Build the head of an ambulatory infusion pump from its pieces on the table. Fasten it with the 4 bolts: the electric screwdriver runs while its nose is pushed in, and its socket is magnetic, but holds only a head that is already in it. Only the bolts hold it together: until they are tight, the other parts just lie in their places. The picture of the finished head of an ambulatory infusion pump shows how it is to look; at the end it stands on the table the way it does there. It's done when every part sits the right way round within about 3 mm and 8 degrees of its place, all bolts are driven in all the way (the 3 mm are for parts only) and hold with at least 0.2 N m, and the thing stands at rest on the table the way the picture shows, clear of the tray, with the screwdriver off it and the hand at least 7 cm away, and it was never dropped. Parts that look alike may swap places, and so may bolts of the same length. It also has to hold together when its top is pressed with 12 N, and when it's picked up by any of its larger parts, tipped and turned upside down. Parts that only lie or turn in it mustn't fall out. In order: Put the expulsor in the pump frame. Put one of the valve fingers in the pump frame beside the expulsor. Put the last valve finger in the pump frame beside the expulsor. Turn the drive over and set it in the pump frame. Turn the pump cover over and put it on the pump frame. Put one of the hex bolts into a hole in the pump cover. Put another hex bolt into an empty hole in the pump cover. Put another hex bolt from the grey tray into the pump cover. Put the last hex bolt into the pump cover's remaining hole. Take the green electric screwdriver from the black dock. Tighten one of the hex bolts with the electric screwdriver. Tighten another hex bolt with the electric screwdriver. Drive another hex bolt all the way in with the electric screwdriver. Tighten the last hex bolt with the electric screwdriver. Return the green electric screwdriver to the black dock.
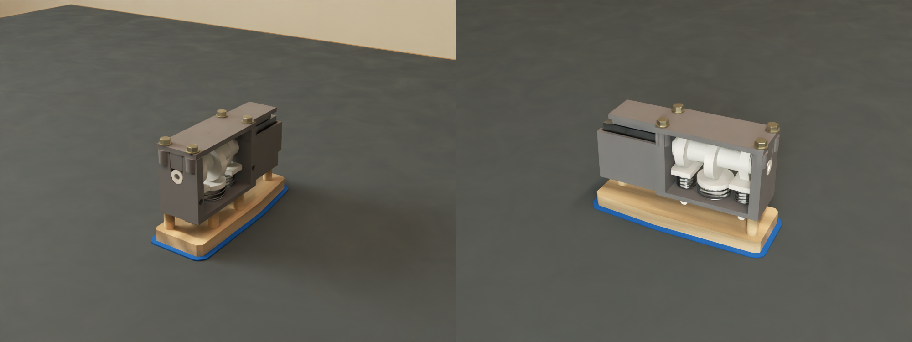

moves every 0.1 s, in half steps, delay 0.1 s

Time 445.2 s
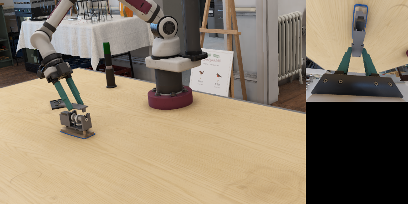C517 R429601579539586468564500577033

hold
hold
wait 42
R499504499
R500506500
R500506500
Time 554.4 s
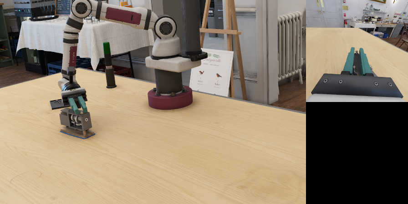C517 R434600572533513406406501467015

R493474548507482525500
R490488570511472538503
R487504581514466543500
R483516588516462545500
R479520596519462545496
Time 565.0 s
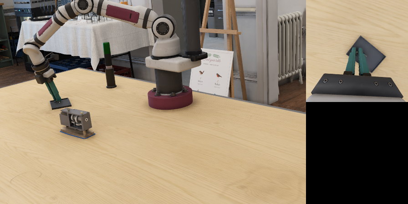C517 R388622678520595524578499438008

R502466489506496500500
R510460463517486497500
R518464437528474493500
R524472418537464496500
R531480408538456500500
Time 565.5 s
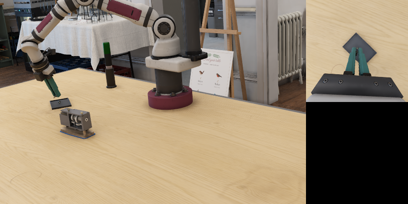C517 R391613666515588545588509453008

R538482407537452502500
R541482407537452502500
R542482411535452503500
R542482414536450506500
R542478414536452506500
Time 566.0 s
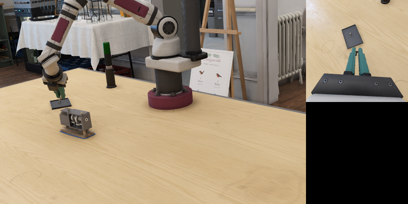C517 R402608642484568572598521502008

R539476411537452507500
R538476409537452510500
R539480411536452511500
R542482411534452513500
R546484409533452512500
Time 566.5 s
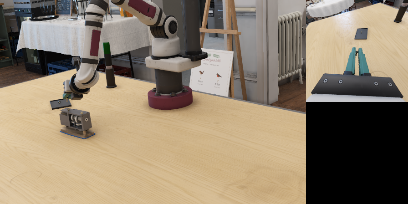C517 R413603618445539574583522551008

R543478409534450510500
R538474412536450511500
R537472414537450513500
R537472414537452513500
R541470415536452514500
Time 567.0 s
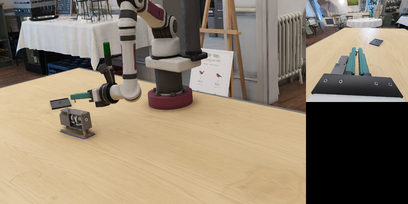C517 R426595592411509545546505589008

R546472415535452516500
R548486419532454516500
R545500425527462515500
R529518451517476511500
R513530480509488505500
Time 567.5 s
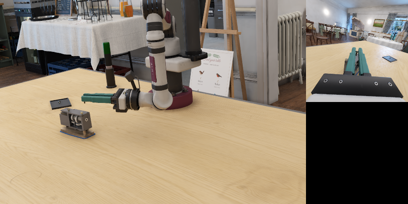C517 R437595576402490515516488598008

R504528496
R501520499
R500510500
hold
hold
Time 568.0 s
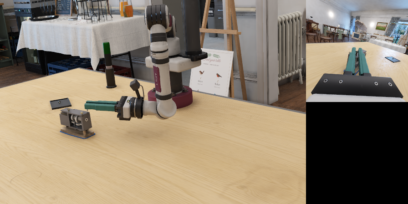C517 R437599575401490514515487598008

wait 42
R500502500501500501500
R500506497506500503500
R500506497507500501500
hold
hold
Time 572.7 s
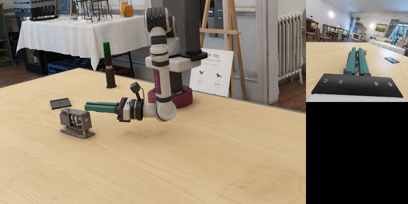C517 R437600575402489513515484598008

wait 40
R501502501
R501504501
R500504500
R499504499
R500504500
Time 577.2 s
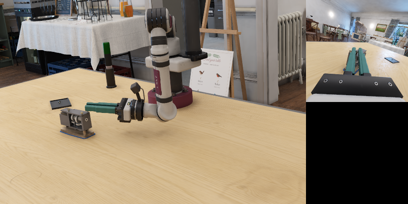C517 R437600575402489513515484597008

hold
hold
hold
hold
hold
